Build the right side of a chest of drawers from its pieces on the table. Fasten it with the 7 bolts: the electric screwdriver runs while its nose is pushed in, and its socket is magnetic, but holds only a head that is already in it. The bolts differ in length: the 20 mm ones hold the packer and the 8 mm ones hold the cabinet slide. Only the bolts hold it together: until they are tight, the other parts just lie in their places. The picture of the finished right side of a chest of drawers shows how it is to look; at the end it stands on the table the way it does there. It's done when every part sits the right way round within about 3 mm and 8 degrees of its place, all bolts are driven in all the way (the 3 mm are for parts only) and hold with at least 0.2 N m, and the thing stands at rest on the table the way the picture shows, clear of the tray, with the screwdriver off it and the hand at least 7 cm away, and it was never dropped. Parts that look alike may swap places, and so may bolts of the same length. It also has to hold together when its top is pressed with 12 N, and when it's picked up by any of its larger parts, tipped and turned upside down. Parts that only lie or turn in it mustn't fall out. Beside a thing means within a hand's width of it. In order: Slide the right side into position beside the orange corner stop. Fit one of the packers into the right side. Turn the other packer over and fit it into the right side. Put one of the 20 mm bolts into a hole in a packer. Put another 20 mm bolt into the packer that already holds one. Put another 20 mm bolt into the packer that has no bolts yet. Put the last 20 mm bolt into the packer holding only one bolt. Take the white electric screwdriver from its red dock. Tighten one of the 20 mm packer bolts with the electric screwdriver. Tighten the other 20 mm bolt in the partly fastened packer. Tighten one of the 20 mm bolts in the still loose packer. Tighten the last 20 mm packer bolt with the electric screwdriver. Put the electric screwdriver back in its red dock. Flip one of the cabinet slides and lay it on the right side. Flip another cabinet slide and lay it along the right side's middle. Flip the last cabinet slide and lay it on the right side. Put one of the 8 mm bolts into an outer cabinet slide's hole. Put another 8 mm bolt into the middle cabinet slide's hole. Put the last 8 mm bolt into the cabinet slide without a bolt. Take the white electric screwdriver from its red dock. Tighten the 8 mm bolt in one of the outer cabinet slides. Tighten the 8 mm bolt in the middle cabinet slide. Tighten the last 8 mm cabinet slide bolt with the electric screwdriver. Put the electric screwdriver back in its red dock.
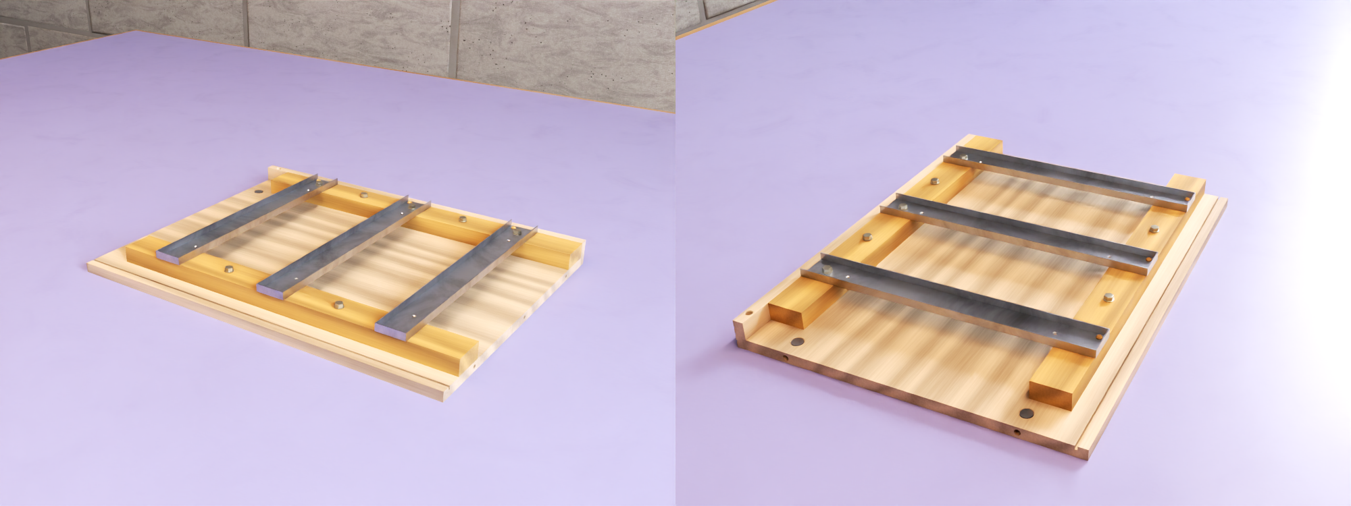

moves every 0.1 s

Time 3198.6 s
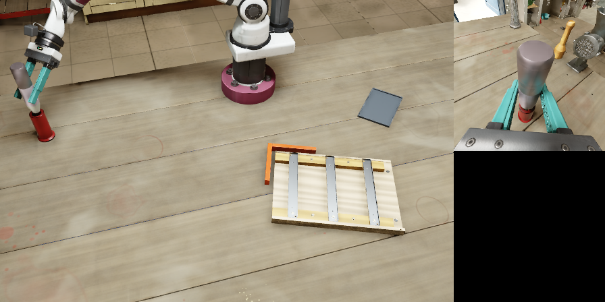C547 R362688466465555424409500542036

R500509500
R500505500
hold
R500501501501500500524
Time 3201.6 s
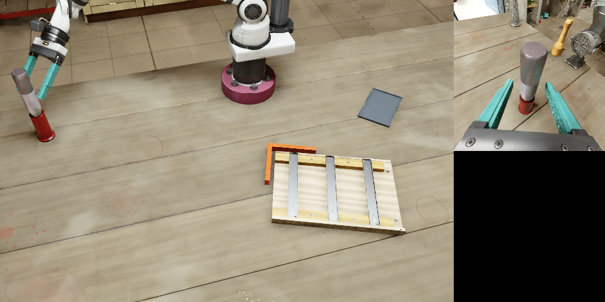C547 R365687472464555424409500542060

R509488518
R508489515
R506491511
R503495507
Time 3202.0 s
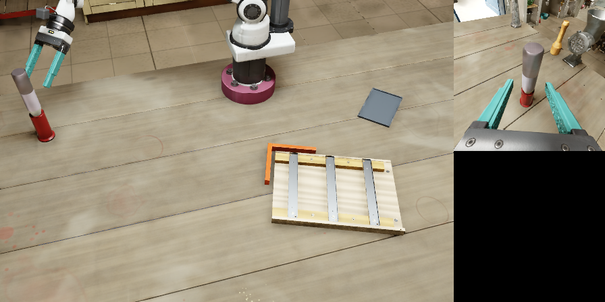C547 R368682478464555424409500542060

R501498504
hold
hold
hold
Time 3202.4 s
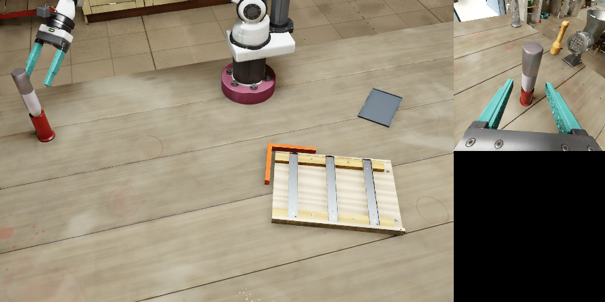C547 R368682479465555424409500542060

hold
hold
hold
hold
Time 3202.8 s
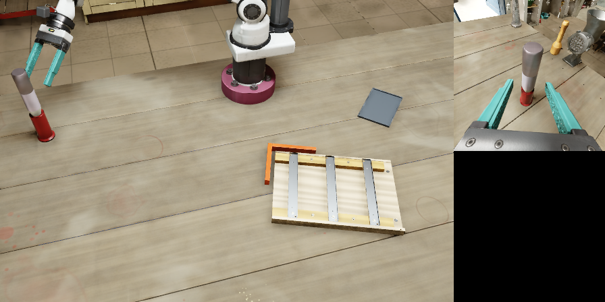C547 R368682479465555424409500542060

hold
hold
hold
hold
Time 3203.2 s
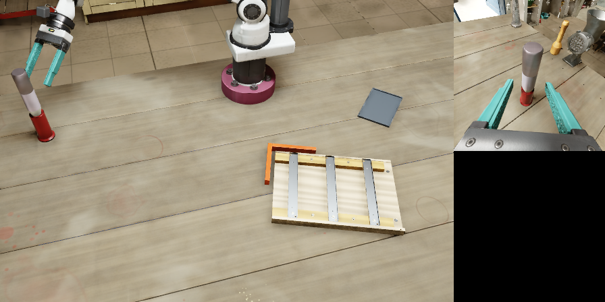C547 R368682479465555424409500542060

done
